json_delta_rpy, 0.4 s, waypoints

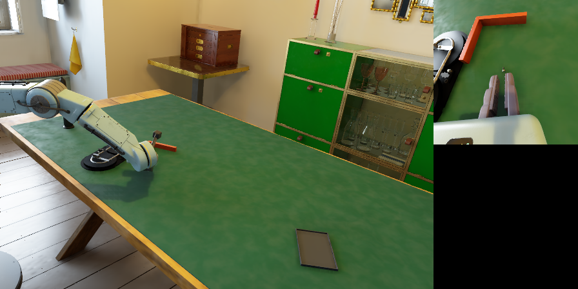R 617 -430 29, 65 55 -52, 64 -77 0, 11. Base. Camera -98 -1344 640, 69 59 -42, 67 -73 8

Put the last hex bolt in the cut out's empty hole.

{"arm": {"position": {"x": 17.1, "y": 12.2, "z": -11.7}, "rotation": {"roll": 0.4, "pitch": -0.3, "yaw": 8.0}}}
